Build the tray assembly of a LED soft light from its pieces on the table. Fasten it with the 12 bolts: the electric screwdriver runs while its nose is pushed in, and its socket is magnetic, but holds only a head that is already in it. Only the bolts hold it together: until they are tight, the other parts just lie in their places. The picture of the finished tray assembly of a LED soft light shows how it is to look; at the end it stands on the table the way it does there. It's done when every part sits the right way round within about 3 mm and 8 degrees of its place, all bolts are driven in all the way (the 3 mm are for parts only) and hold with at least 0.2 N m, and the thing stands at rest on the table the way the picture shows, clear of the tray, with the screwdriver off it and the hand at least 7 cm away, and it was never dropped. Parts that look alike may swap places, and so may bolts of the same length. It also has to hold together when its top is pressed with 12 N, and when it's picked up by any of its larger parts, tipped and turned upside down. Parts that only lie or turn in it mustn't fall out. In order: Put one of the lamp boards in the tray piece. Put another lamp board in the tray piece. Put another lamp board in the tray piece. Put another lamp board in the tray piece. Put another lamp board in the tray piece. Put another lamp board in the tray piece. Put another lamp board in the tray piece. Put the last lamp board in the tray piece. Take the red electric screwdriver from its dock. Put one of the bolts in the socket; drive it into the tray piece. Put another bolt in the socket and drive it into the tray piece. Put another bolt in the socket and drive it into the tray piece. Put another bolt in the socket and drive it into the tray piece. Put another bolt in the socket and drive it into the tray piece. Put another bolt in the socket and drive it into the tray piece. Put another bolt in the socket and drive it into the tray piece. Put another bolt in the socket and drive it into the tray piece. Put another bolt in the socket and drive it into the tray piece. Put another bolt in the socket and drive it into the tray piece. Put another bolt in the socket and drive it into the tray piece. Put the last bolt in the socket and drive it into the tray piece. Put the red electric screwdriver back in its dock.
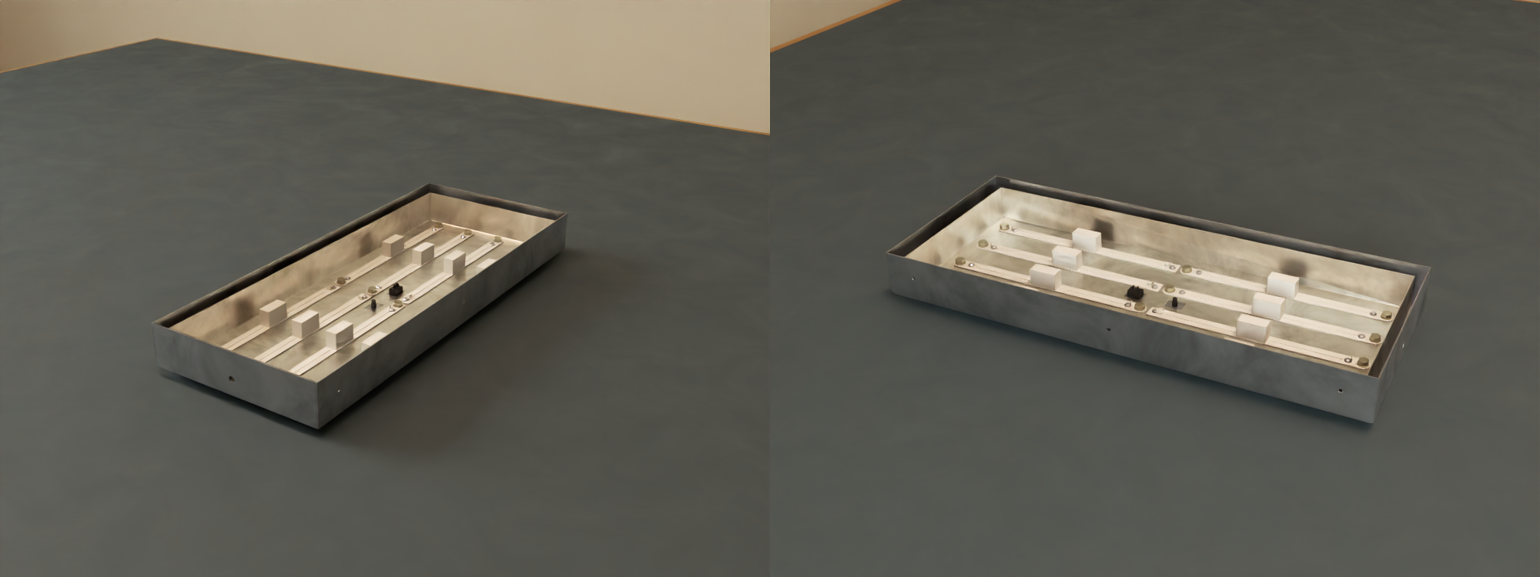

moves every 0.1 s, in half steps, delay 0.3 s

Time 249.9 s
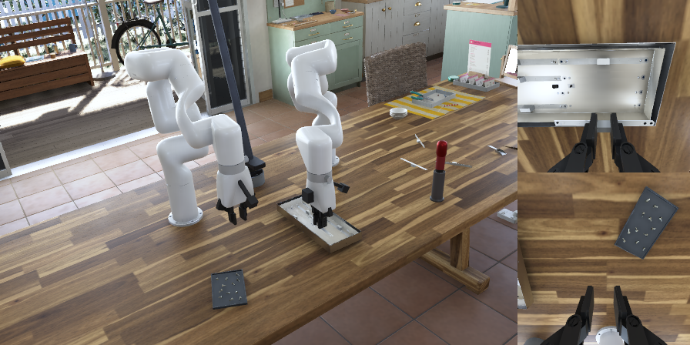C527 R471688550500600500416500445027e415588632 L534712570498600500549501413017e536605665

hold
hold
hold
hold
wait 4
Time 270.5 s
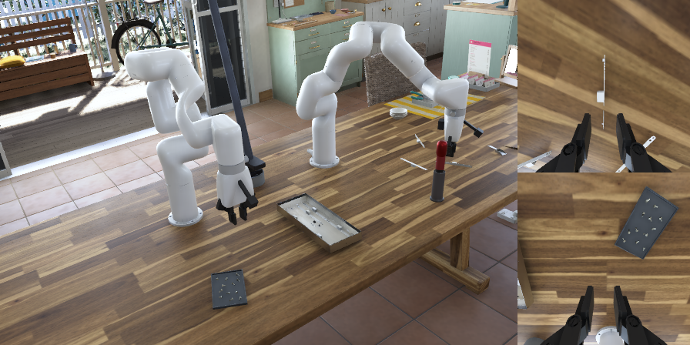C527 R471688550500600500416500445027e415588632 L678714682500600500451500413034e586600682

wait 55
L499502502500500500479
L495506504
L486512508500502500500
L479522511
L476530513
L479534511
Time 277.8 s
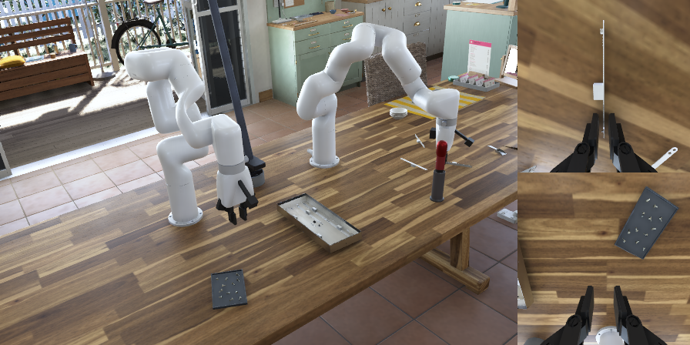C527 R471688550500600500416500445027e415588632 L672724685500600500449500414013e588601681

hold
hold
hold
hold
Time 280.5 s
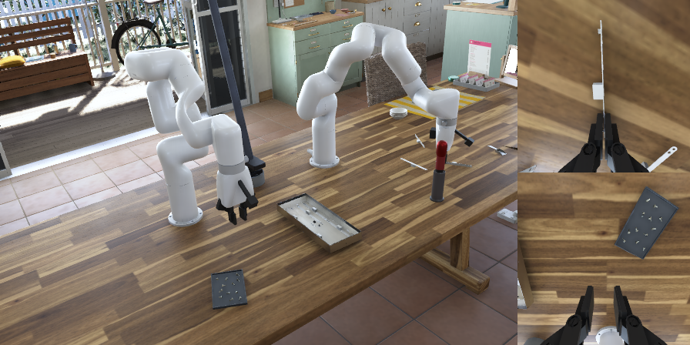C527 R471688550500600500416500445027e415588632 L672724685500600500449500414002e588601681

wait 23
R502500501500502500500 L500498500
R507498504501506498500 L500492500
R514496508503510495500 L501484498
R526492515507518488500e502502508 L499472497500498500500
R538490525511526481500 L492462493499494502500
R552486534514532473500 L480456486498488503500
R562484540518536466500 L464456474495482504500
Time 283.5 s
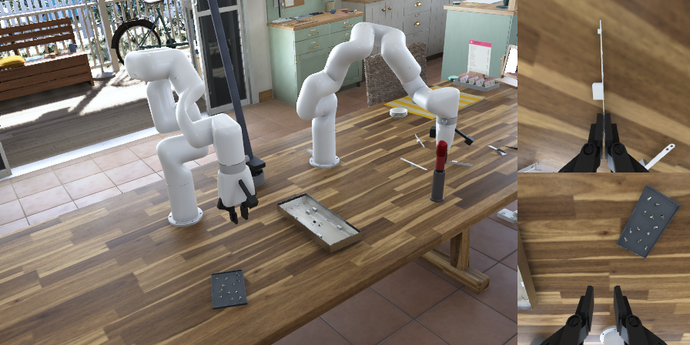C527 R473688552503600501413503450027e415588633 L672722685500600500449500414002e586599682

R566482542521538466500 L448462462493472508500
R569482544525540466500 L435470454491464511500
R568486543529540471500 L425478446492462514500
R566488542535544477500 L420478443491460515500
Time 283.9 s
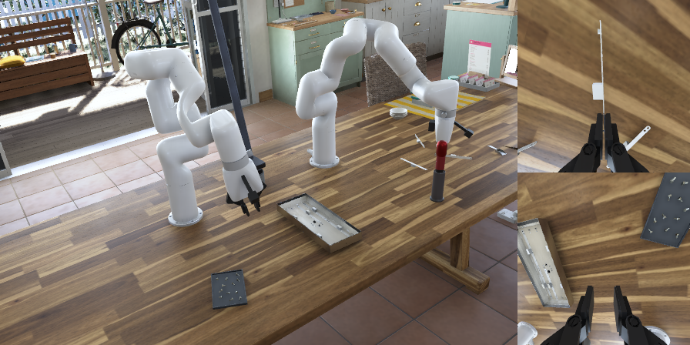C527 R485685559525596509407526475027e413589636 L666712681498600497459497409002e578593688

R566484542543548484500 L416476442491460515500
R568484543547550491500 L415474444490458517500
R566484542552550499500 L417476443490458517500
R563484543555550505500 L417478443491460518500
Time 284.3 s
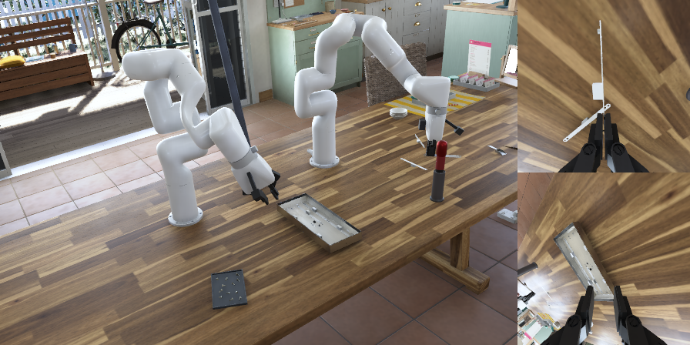C527 R500681568546587519411545513027e412588634 L650707669490599489488488401002e569588701

R563482538556548508500 L415476440493462519500
R562484537553544509500 L416474442494460522500e481504559
R550486530546536509500 L417474443496460523500
R541488525536528506500 L420474443497458524500
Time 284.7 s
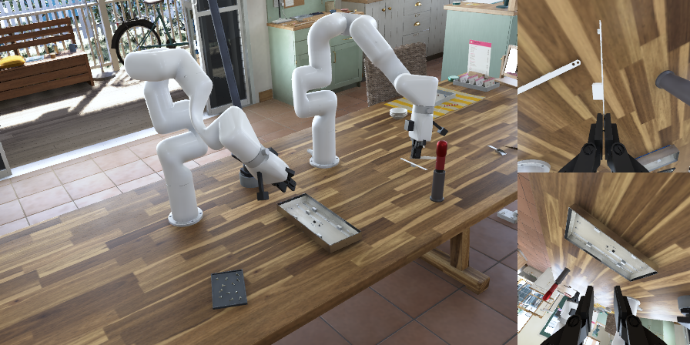C527 R514678577555577531425529560027e416587629 L632702657483596478521482404002e563587716

R524492514522518502500 L423476442499460525500
R513496510512508500500 L422478439502460527500
L418482434504458528500
L424482436507458527500
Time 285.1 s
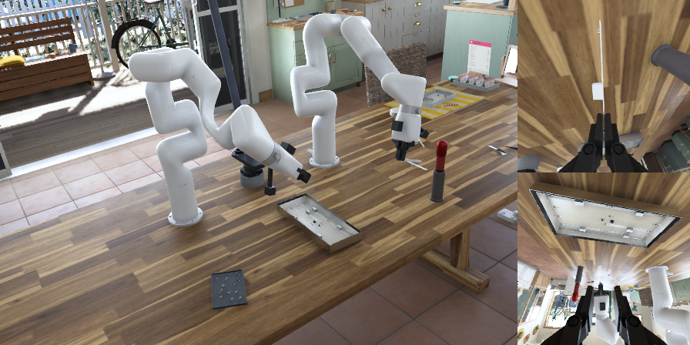C527 R524675584560569540443503582027e418587625 L614697644476592470552486416002e559588725

R500500500 L423482435510458530500
L423482430512460531500
L426486430515460530500
L427486428516458531500
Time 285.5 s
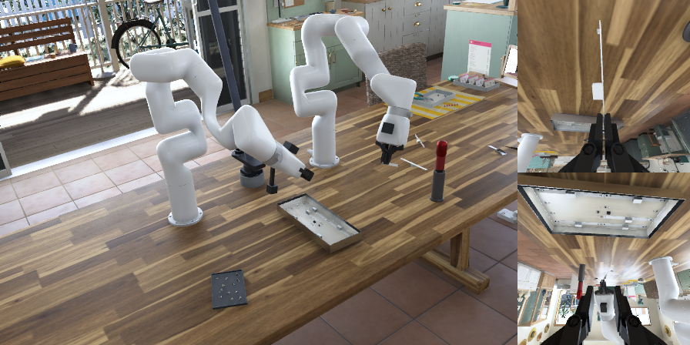C527 R525675584561568541444500583027e419587625 L596692630467588465577503436002e558588724

L426488432518458532500
L428488433518460532500
L425488431523460532500
L426486432523460532500
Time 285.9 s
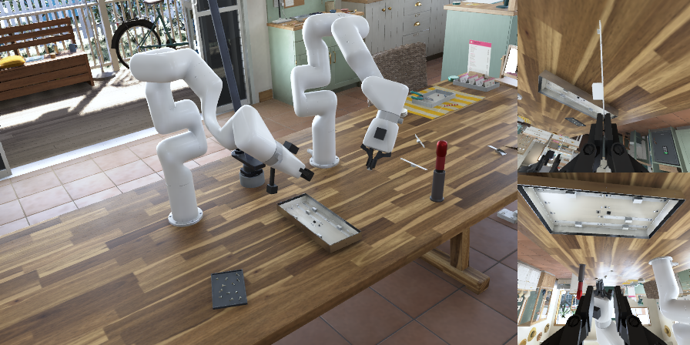C527 R525675585561568541444500583027e419587625 L580689615459584464589528464002e559587716

L427486435523460532500
L429486436524462531500
L427486435522464530500
L431486440520466528500
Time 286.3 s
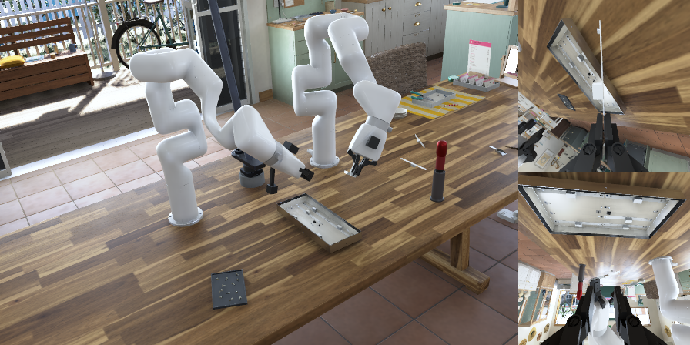C527 R525675584561568541444500583027e419587625 L564686600450579464585553498002e559587706

L439488450518472525500
L454488461512478519500
L467492473507486511500
L483496485503492507500
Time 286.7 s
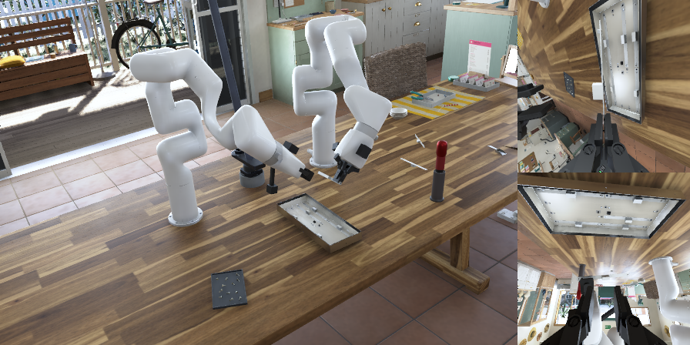C527 R525675584561568541444500583027e419587625 L549684587443574463568567529002e557588697

L494500494502496504500
hold
L500500500
hold
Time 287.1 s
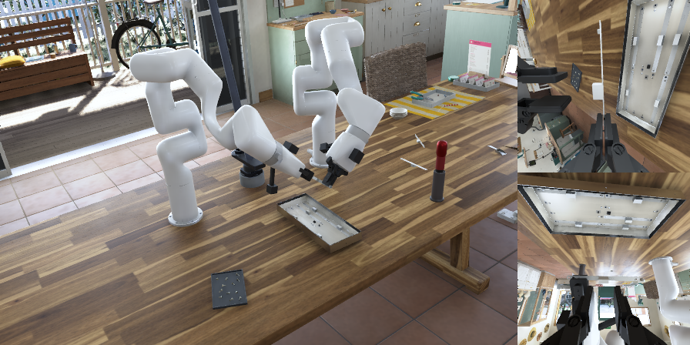C527 R525675584561568541444500583027e419587625 L542682582441571461559571539002e557588695

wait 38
R503502502
R509504505502500501500
R517510510
R524516514504498500500
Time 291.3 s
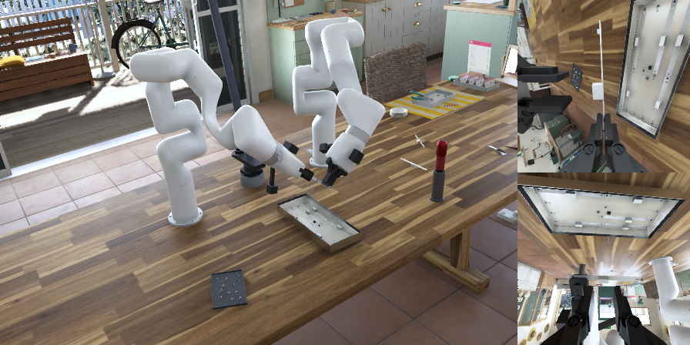C527 R525675584561568541444500583027e419587625 L542682582441571462559571539002e557588695

R526520518
R522518513
R518516513
R509512508
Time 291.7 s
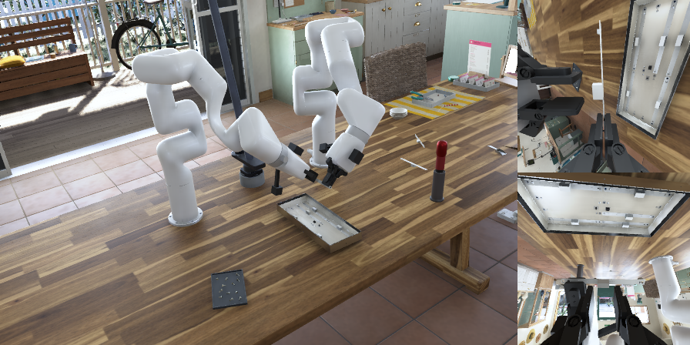C527 R530678587560567543443498582027e422587621 L542682582441571462559571539002e557588695

R506506506500500500500
hold
hold
R500498500500500500482
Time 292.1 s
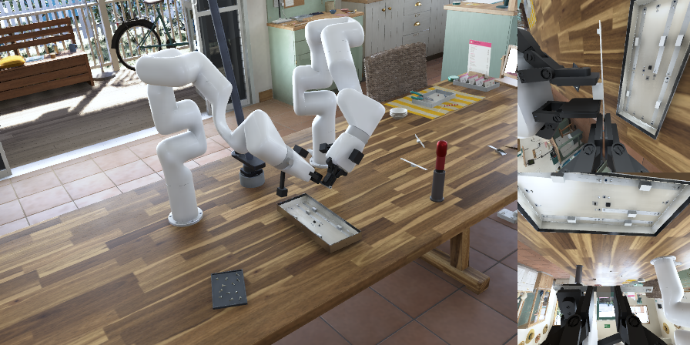C527 R533680589560567543443498582027e424587619 L542682582441571462559571539002e557588695

hold
hold
hold
hold
hold
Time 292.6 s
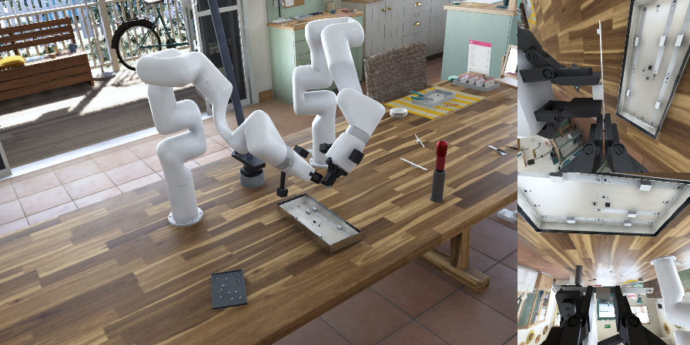C527 R533680589560567543443498582021e424587619 L542682582441571462559571539002e557588695

hold
hold
hold
hold
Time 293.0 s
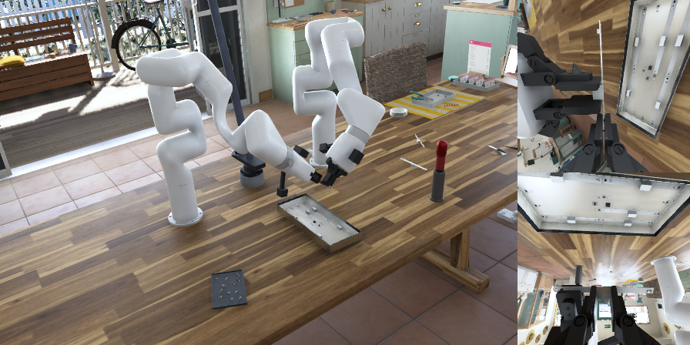C527 R533680589560567543443498582017e424587619 L542682582441571462559571539002e557588695

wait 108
L500500500500500500514
L500500500500500500510
hold
hold
L500498500
L503496502
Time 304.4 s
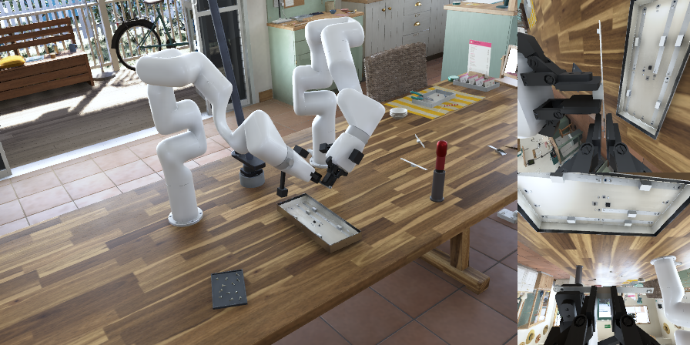C527 R533680589560567543443498582017e424587619 L542682582441571462559571539016e557588695

L510490503
R498498496 L521486512
R494496494499500502500 L530482520499500497500
R494500487496502507500 L546482532500502496500
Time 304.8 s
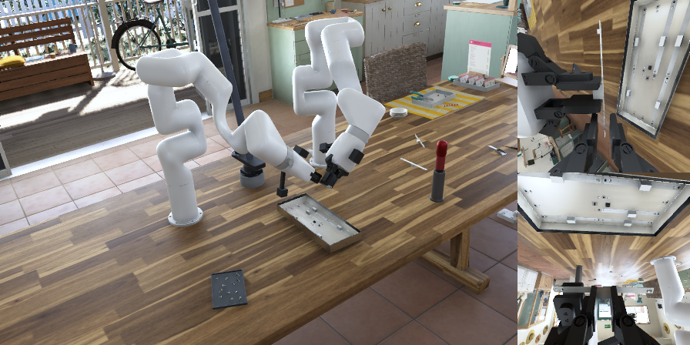C527 R533680589560567543443498582017e424587619 L543682582441571462559571539016e557588696

R499508483492500514500 L556488543503504495518
R507524476486498524500 L570498554504502493500
R516540470481498531500 L573506558506504490500
R523556465476498537500 L581514563509504489500
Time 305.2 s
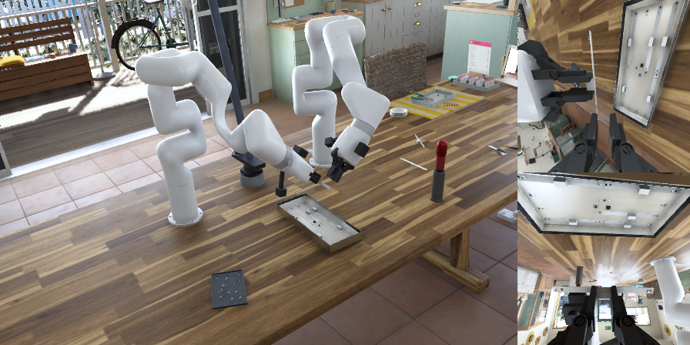C527 R532681587558570541444497583017e424587619 L551678588442572462561569539016e558587702

R527566463471498544500 L579518566511504490500
R525572466466504545500 L584522567513502489500e510500518
R516570473463508546500 L581520563513502489500
R511566481465510539500 L582520561513502489500
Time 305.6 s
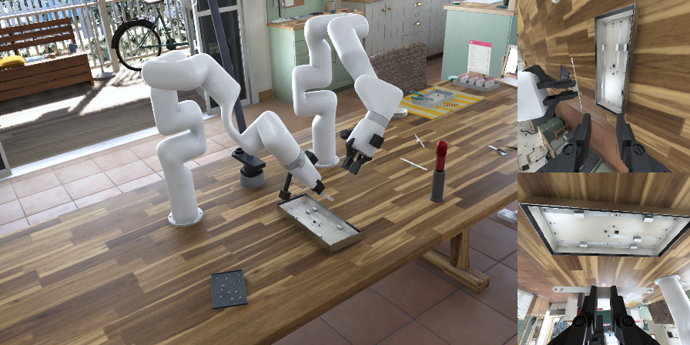C527 R534688581542585533443496582017e430588611 L565679599446577466566564540034e559587707

R508562484469510533500 L585522565514502488500
R504554489479506523500 L584520567514502488500
R504540493487502513500 L581516567513502489500
R502526497493502508500 L577516570513504489500
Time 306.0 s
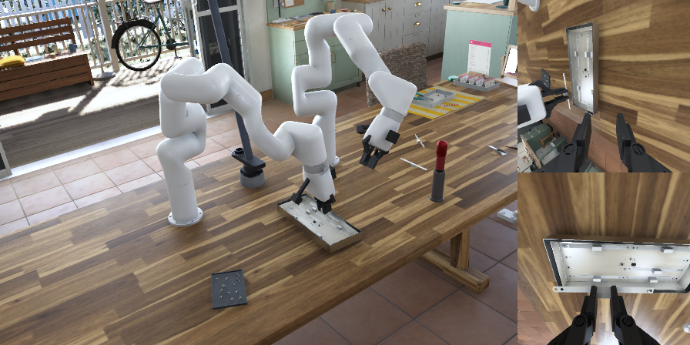C527 R539705575510599506449499586017e446595600 L585684614453584474571554545034e560587711

R500516500 L574516575513504489500
R500506500 L569514576512504488500
L568514578512504488500
L568514573509504489500
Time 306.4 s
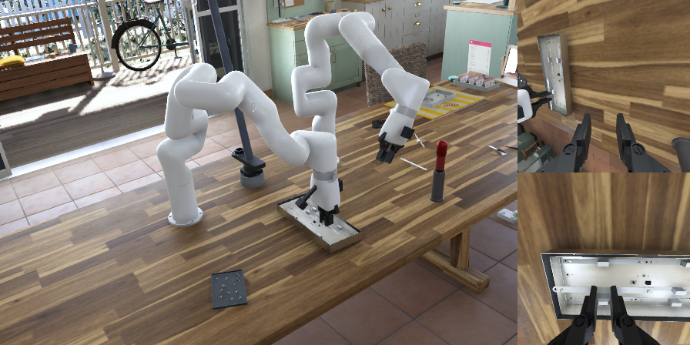C527 R540713573500600498451502587017e452598599 L602688630459590483576544548034e561587711

L575516573509506489500
L578512564507508488500
L584514555504510489500
L593514544503510490500
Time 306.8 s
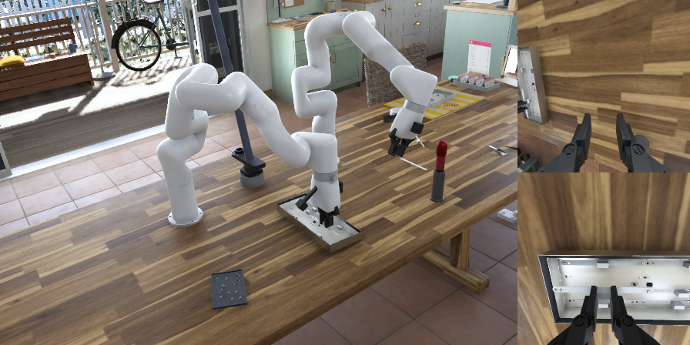C527 R539713573500600498451502587017e452598599 L617691646466594490580534549034e562587711

L601514537503510490500
L603512531502512489500
R500500500 L599512534499514490500
L585514542497514489500
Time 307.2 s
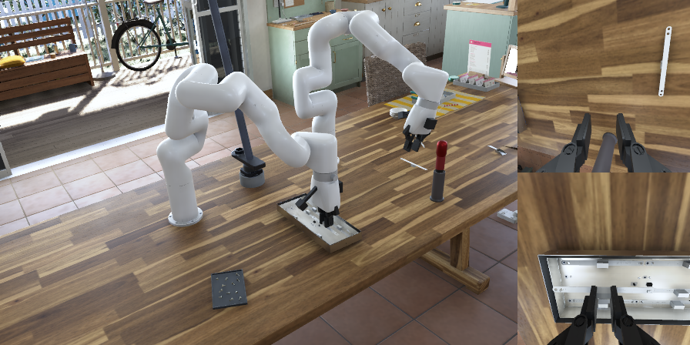C527 R539713573500600498451502587017e452598599 L636694657473596496586526543034e568588702

L573516558497514489500
L551516570496516491500
L535516582496516491500
L522516595497516489500
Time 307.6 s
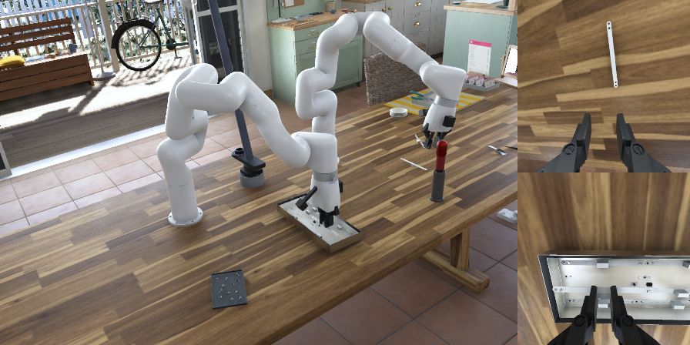C527 R539713574500600498451502587017e452598599 L656697666479598497592520534034e576591693

L512516601497516489500
L508514607496516491500
L504514605498516492500
L505514608499516490500
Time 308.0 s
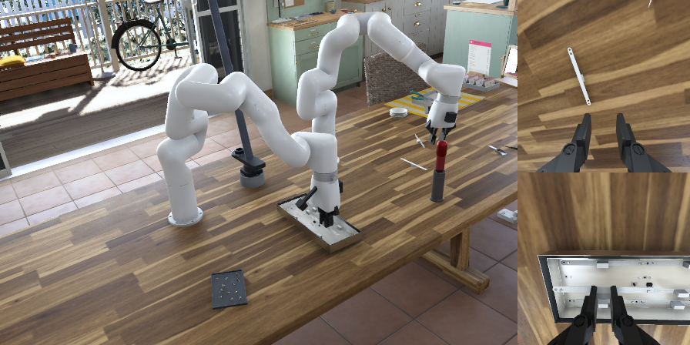C527 R539713573500600498451502587017e452598599 L662700682485599497596516523034e577591696

L505512604499516490500
L510514608502512489500
L510520597503512490500
L507526588502510492500
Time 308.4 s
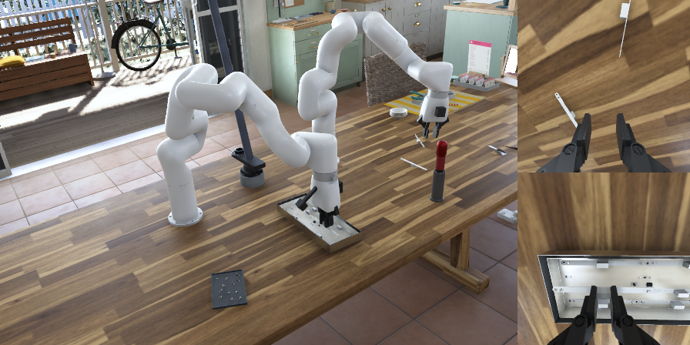C527 R539713573500600498451502587017e452598599 L664703708492600497599508509034e577590702

L504530575504508493500e530512490
L503530553
L502526532502502497500
L502518515
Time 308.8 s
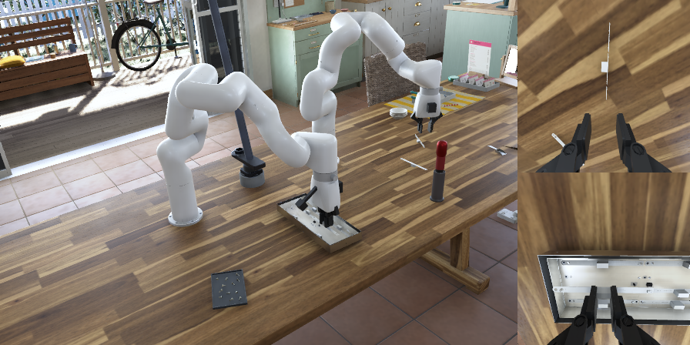C527 R539713573500600498451502587017e452598599 L666708729498600498600502501034e582592702

L498516503
L500508500
hold
hold
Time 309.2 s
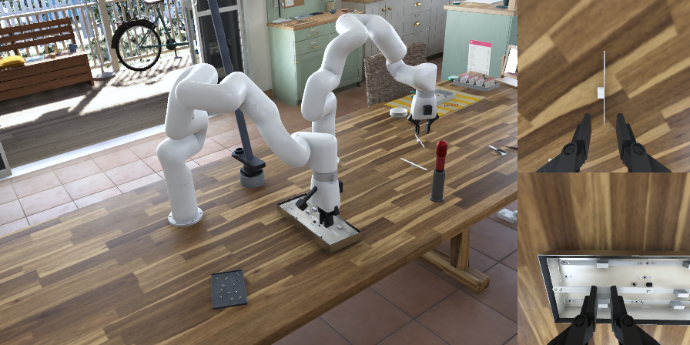C527 R539713573500600498451502587017e452598599 L666713735500600500600500499034e586594701

hold
L500500500
hold
hold
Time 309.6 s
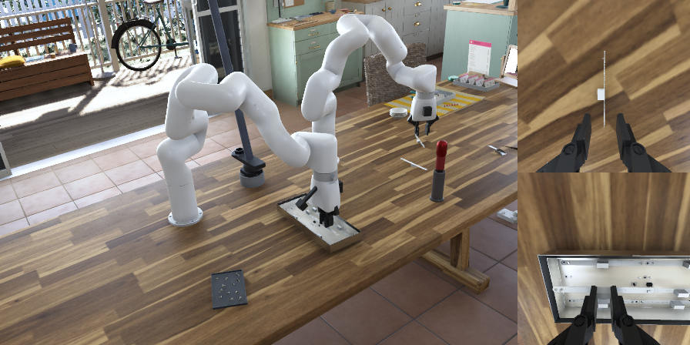C527 R539713573500600498451502587017e452598599 L666714735500600500600500499034e586594701

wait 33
R500502500
R503508499
R503518499
R503526499501500498500
R503530499
R500528500
R500522500
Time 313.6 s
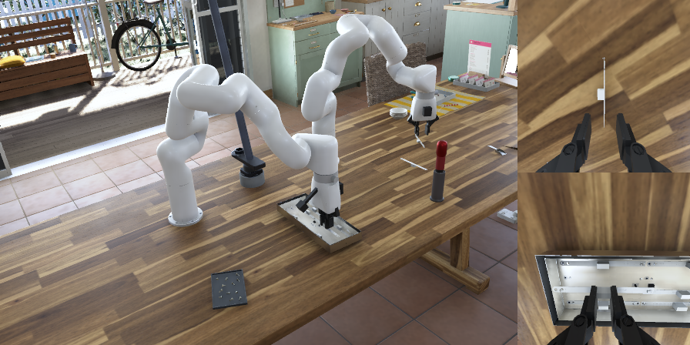C527 R540716573500600498451502587017e453600598 L666714735500600500600500499034e586594701

R501516498
R498512499
R500504500
hold
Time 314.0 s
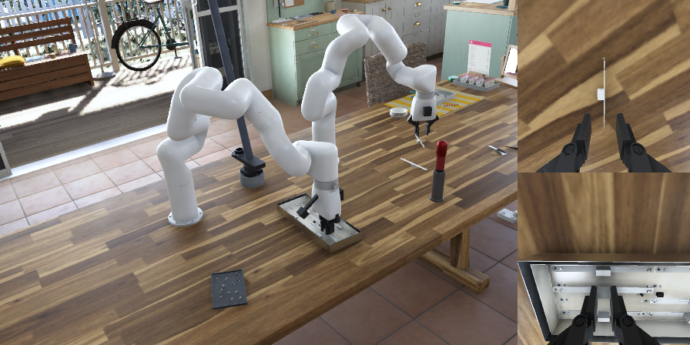C527 R540721573501600499451501587017e456602597 L666714735500600500600500499034e586594701

hold
R500502500
hold
R500502500500500500500
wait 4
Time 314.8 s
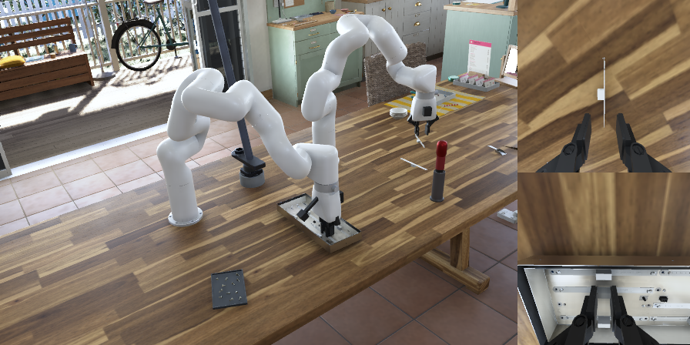C527 R540722573500600499451501587017e456602596 L666714735500600500600500499034e586594701

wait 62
R500502500500500500515 L501502498500500500479
R500502500500500500507 L501506494
L500514488
L501524479
L499534474
L501536479
R502496501 L499532490
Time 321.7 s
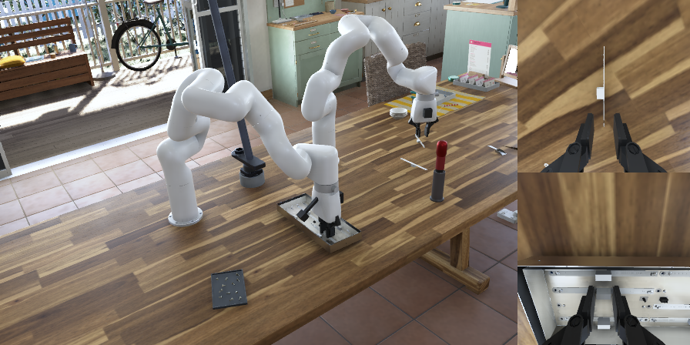C527 R540722573500600499451501587024e456602596 L666717732500600500600500499017e588595699

R502488501 L500524496
R502476501 L501518498
R501460498
R499452497 L500504500
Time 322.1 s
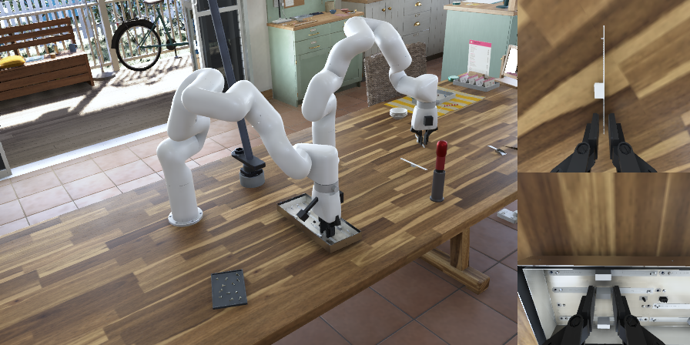C527 R540722573500600499451501587024e456602597 L666723729499600500600501499013e592597697

R498458499 L501500498
R497474501
R500488500
hold
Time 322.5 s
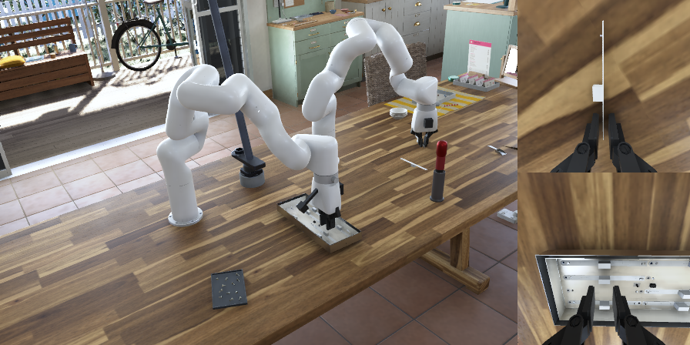C527 R540713573501600499451501587024e452598599 L666725730500600500600500499013e593598697

hold
L500500500500500500487
hold
hold
hold
